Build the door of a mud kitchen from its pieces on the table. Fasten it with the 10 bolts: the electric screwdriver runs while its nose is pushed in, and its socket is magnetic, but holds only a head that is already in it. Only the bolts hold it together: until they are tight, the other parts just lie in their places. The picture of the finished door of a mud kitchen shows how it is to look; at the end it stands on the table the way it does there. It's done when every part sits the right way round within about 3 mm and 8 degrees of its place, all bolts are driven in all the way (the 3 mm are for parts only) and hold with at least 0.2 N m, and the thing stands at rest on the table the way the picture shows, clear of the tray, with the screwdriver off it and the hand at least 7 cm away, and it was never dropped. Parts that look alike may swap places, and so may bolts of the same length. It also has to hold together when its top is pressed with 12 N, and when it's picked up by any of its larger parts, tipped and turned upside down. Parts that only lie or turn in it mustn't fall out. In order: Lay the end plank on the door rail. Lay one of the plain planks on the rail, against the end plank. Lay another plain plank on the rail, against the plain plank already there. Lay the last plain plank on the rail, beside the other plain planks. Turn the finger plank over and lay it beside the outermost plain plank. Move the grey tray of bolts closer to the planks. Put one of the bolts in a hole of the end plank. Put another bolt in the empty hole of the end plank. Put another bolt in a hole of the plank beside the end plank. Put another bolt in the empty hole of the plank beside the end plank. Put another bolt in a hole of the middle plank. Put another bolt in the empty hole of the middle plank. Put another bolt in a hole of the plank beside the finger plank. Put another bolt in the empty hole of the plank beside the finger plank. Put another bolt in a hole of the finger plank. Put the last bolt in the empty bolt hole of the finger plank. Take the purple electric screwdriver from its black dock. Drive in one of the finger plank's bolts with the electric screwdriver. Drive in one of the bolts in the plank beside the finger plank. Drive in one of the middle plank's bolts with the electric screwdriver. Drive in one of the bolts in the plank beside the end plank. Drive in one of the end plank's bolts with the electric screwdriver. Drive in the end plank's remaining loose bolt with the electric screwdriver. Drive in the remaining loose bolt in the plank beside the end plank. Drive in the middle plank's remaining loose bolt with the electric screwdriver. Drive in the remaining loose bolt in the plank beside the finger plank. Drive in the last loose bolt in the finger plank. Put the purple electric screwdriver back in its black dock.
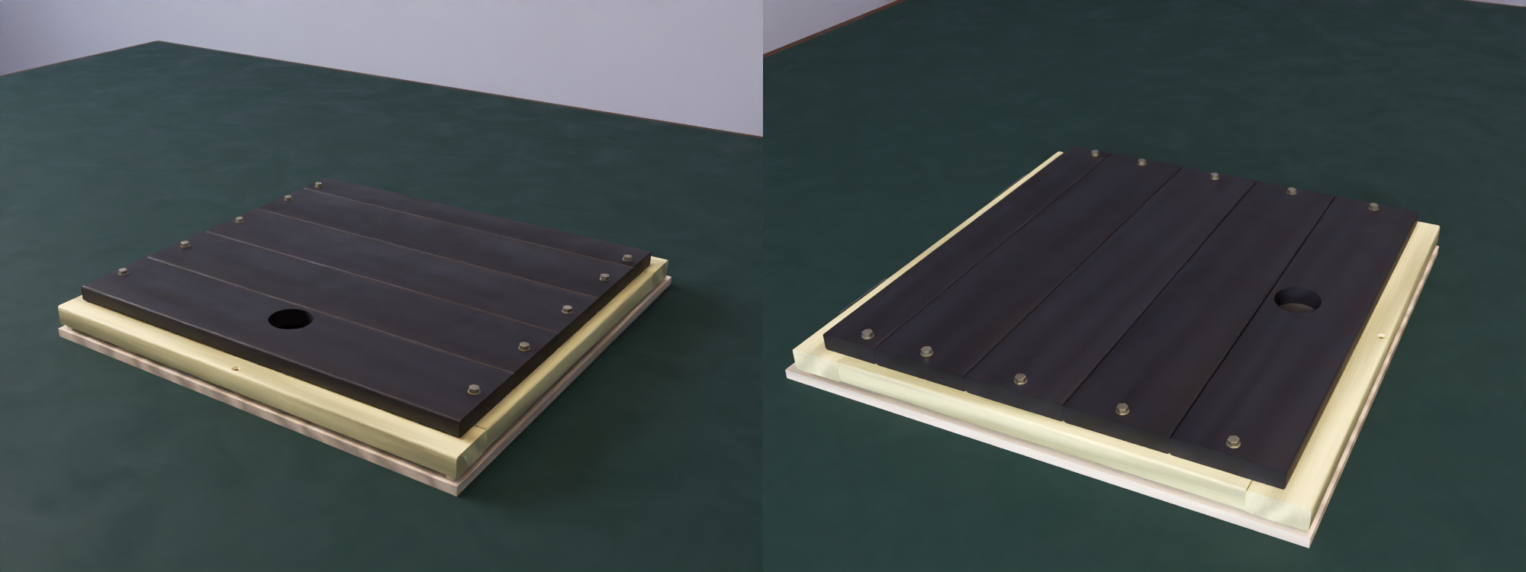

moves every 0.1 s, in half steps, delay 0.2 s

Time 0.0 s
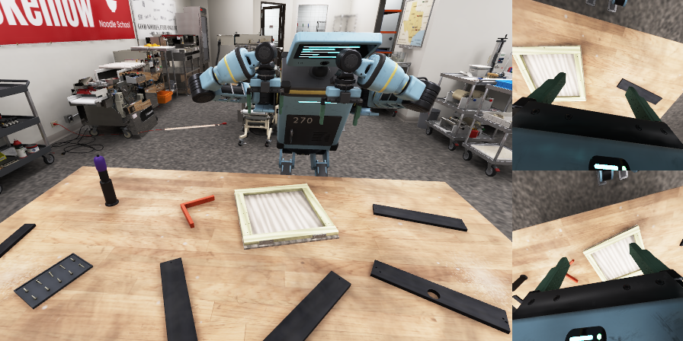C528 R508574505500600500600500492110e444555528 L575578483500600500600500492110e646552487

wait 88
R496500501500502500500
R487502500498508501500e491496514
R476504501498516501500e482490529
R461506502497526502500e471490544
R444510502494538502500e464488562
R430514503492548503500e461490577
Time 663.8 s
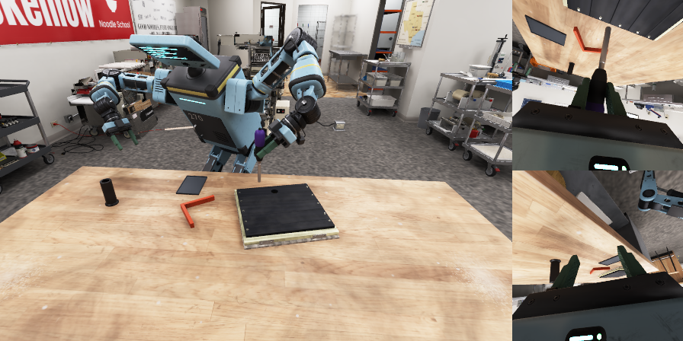C528 R351625538551579465557500582070e303563630 L498593450425564483522501402029e541515523

L398486477501524502500e478522441
L400486480500524503500
L401486482498526501500
L396488486498526501500
L394492490500524500500e450520440
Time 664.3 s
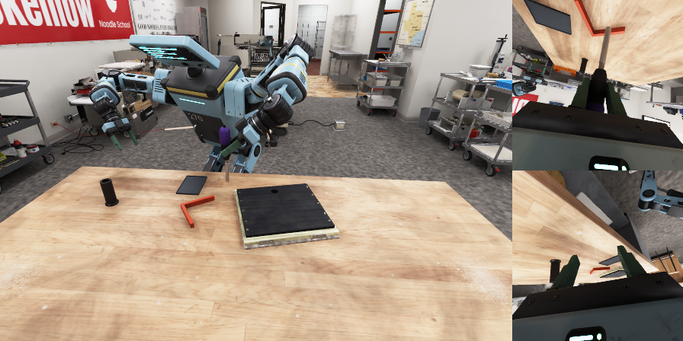C528 R351625538550579465557500582070e303563630 L470588443423563501499501400029e535519508

L395494494500524500500
L398496497498524501500e445528444
L396498501500524503500e448538444
L397498503501524502500e440538447
L396498506500524500500e431538452
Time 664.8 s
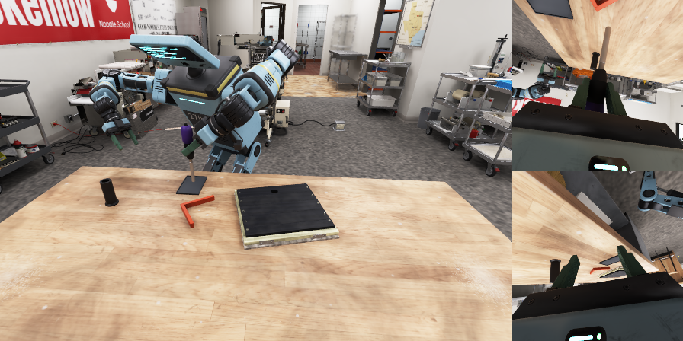C528 R351625538550579465557500582070e303563630 L442586440426564519475500403029e519524492

L396500508498524501500e428542454
L400502513498524501500e429546459
L408502514498522501500e431546465
L422504513501518502500e438542474
L438502511501512502500e448534481
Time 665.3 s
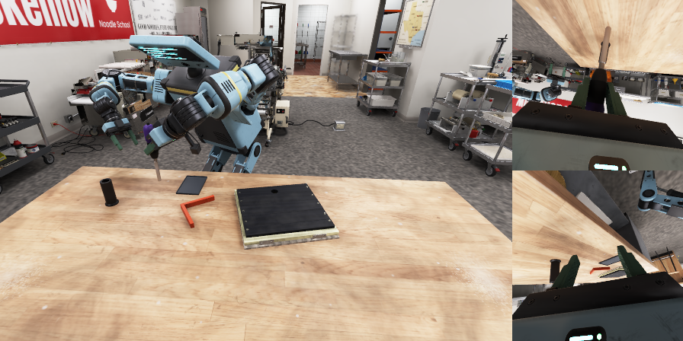C528 R351625538551579465557500582070e303563630 L414586442432564536454500411029e501535479

L457500510501508502500
L475500506498506501500e478516494
L490498503
L498500501500500500500
hold
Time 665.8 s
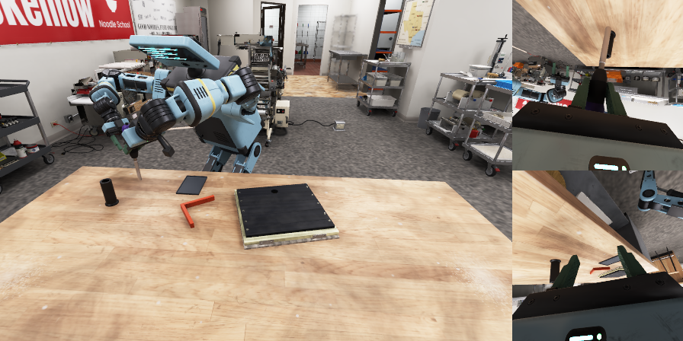C528 R351625538551579465557500582070e303564630 L399587444436564544444500417029e488543475

hold
hold
B500500492
B500500477
B500500459
B499501446
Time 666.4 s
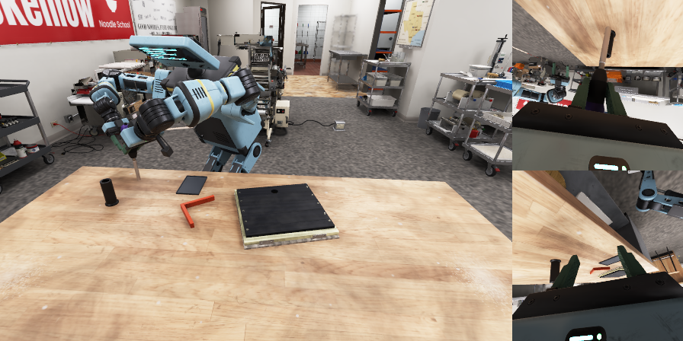C528 R350625539550579464558500582070e303564631 L398587445437564544443500418029e487544474

B499501440
B500500443
B500500452
B500500468
B500500486
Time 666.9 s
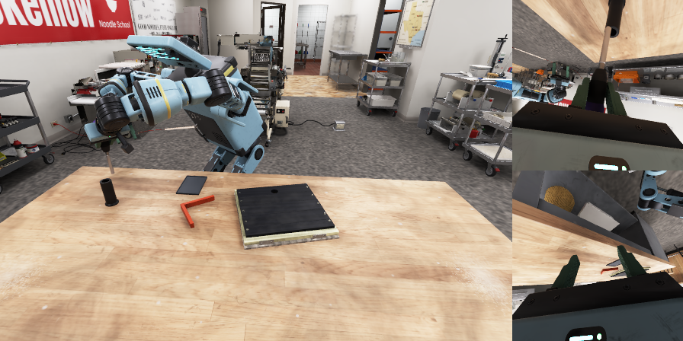C528 R340625559543579455572500569070e311564658 L369587458446564555428500430029e462544469

hold
hold
hold
hold
hold
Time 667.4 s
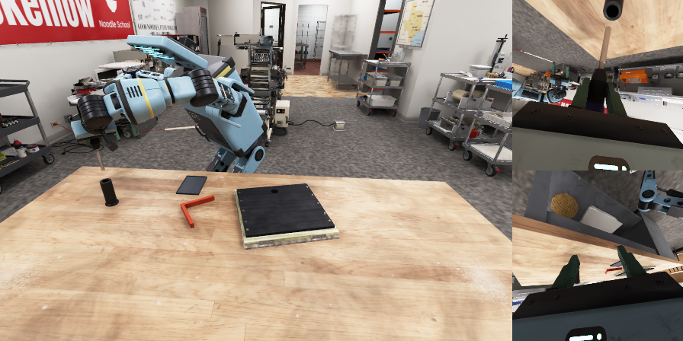C528 R337625565540579453576500565070e315564666 L360588462450564558424500435029e454544469

hold
L500498500
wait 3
L500500500
L500504500
L500510500e502514493
L500516500
L500520497
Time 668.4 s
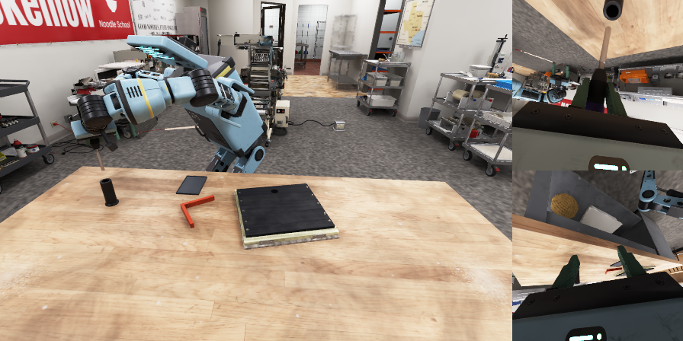C528 R337625565540579453576500565070e315564666 L360588463450564558424500435029e454544469

L500520497
L502518499
L500512500501502502500
L500506500
L500502500
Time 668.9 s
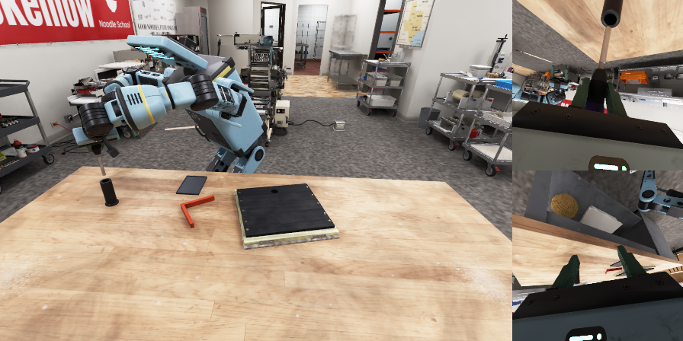C528 R337625565540579453576500565070e315564666 L360593462450564558424500435029e454547468

hold
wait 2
L500500500
L500506500
L500512500
L503522500
